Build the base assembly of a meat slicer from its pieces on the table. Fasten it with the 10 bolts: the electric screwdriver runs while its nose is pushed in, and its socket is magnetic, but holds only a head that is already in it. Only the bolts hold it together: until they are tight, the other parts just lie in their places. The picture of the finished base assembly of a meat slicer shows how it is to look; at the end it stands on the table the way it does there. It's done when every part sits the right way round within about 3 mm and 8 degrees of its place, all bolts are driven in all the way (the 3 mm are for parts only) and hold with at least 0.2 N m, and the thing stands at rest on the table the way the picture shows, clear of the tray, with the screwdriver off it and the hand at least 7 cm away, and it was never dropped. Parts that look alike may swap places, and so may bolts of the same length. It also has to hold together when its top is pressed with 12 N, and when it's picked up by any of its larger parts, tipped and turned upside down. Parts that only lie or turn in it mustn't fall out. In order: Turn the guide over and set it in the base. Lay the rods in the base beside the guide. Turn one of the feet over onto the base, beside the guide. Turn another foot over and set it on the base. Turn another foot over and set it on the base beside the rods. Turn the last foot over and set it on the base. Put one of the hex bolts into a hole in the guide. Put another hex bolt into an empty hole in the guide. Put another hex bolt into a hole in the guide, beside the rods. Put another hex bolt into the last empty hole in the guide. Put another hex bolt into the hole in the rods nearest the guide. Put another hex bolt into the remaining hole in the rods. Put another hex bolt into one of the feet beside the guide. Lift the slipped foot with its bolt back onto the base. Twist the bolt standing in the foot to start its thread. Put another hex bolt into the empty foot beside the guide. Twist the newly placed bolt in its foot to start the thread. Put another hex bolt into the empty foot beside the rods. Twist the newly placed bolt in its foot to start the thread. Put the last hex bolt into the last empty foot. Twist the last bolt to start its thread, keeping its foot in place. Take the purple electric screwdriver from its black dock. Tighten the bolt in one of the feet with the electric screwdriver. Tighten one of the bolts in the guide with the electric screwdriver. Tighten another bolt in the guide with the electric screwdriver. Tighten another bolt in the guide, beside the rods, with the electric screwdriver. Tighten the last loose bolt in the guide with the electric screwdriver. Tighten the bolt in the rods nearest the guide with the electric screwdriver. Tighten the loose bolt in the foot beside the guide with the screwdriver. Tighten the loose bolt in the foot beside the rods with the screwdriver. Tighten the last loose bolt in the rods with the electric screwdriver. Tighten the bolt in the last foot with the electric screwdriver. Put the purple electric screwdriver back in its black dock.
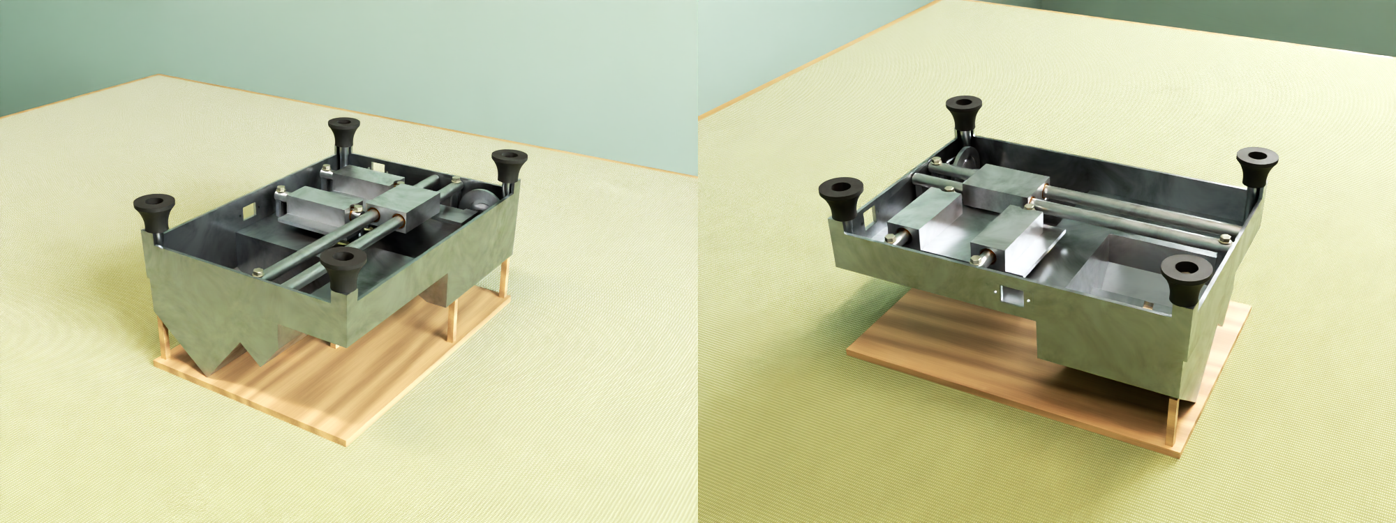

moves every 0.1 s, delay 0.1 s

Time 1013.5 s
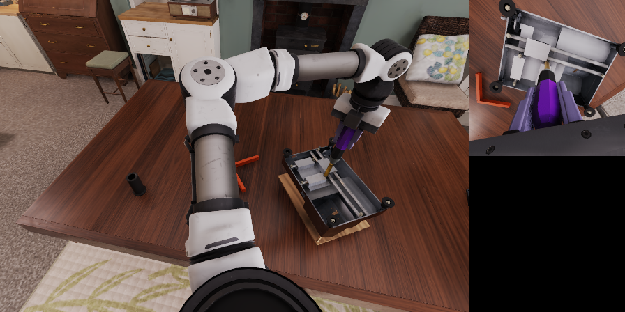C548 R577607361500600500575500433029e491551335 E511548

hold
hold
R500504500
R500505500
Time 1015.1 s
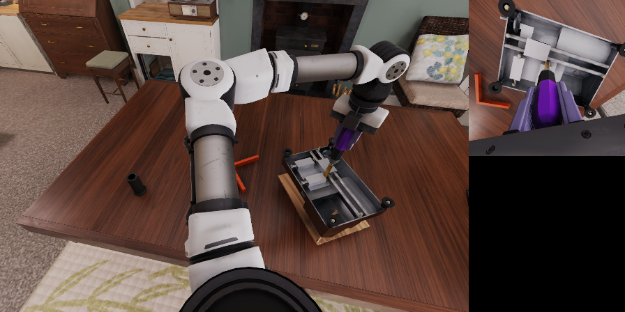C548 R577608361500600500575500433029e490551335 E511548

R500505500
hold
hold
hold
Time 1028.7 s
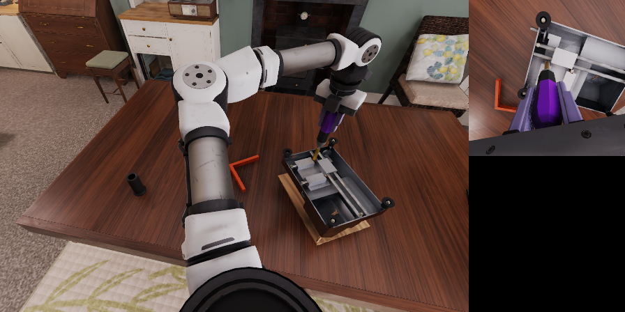C548 R570606377502600502574500433029e489553335 E511548

R503500503498500502500
R501501502
R500502501
hold
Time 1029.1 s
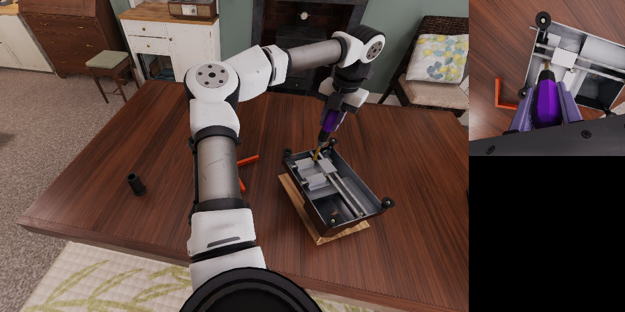C548 R571606378500600500574500433029e492553335 E511548

R499503501
R500504501
R500505500
R500505500
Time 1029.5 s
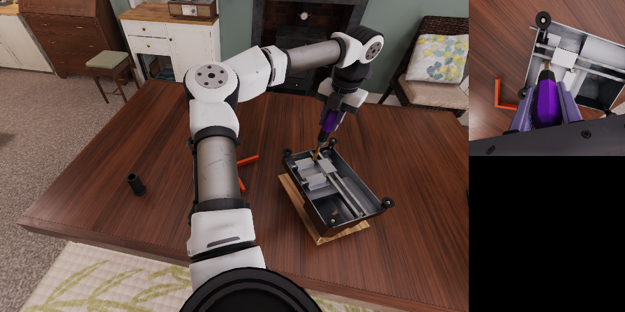C548 R571607378500600499574500433029e492553335 E511548

R500505501
hold
R500505501500500500500
hold
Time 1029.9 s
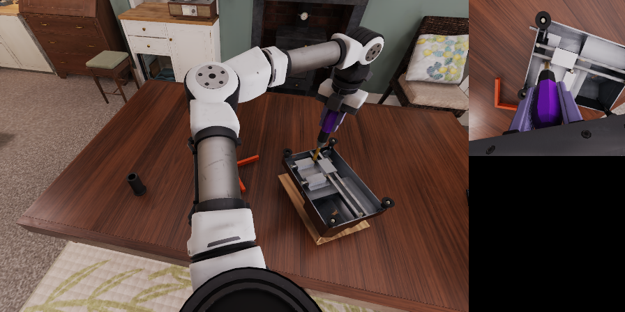C548 R571607378500600499574500433029e492553336 E511548

hold
hold
hold
R500505500
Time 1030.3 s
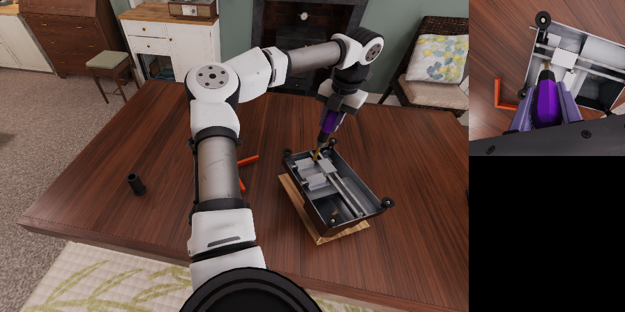C548 R571607378500600499574500433029e492553336 E511548

hold
hold
hold
hold
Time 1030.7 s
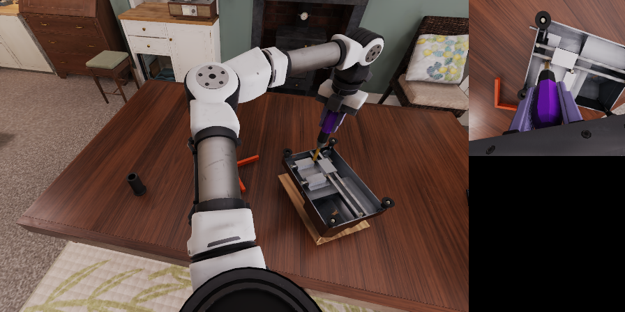C548 R571607378500600500574500433029e492554336 E511548

hold
R499505501
hold
hold
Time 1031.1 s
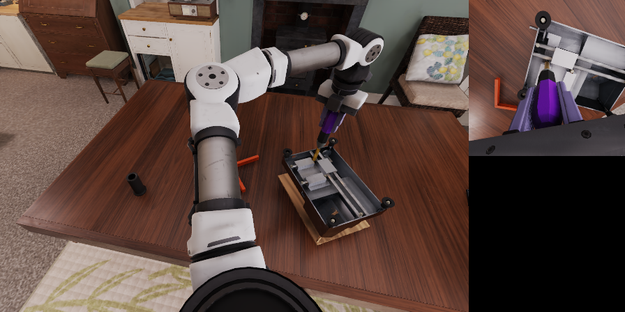C548 R571608378500600499574500433029e491554336 E511548

hold
hold
R500505501
hold
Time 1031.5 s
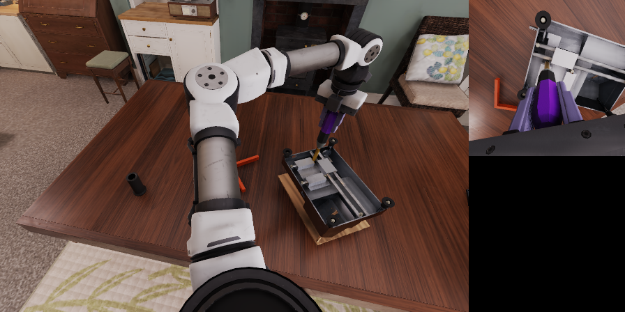C548 R571608378500600499574500433029e492554336 E511548

R500505500
hold
hold
hold
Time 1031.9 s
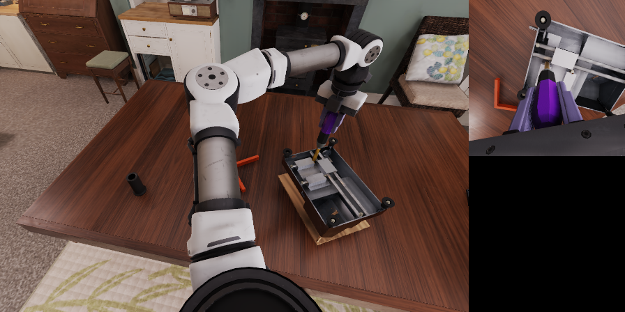C548 R571608378500600500574500433029e492554336 E511548

hold
R500505501
hold
hold
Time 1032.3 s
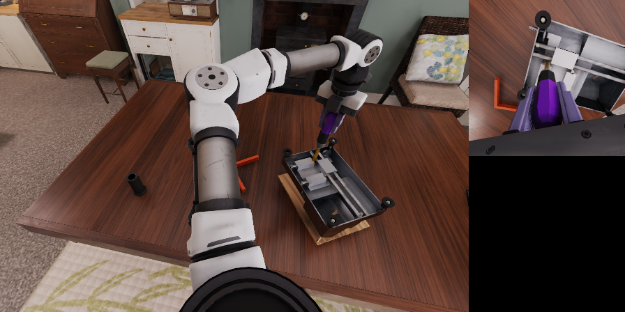C548 R571608378500600499574500433029e492554336 E511548

hold
R499505500
hold
R500505501
